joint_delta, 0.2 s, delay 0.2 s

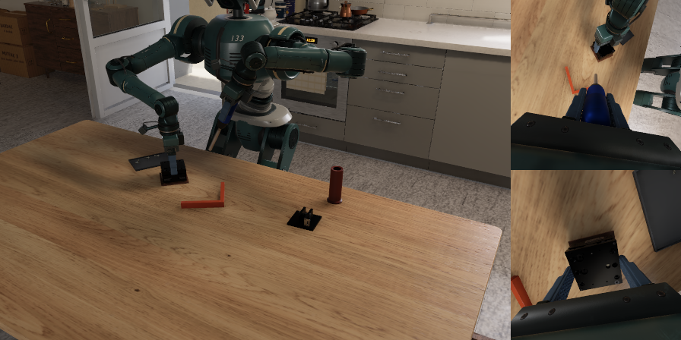R joints 77 16 -96 93 -103 80 122, 418 -7 811, -1 1 -100, -68 -73 0, 79. L joints 107 67 -96 107 -59 80 -41, 422 230 1045, 0 -47 -88, -99 -14 8, 35. Torso joints 369. Base. Camera 1525 1064 1551, -74 -49 -45, -55 83 0

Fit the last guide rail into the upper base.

R497498498495499499498490 L501500501500501501500465
